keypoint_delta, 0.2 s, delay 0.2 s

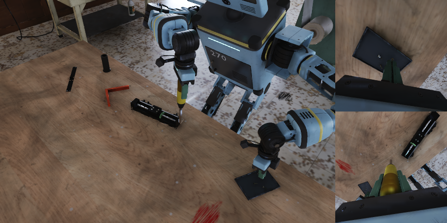R 60 597 743, 0 100 0, -23 0 97, 35. L 374 845 544, 9 99 -8, 69 -1 72, 2. Base. Camera 879, 0 68 73, 100 -1 0

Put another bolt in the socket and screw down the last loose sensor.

R500499500498499510502499491 L448468529461502529468502534 B500500500
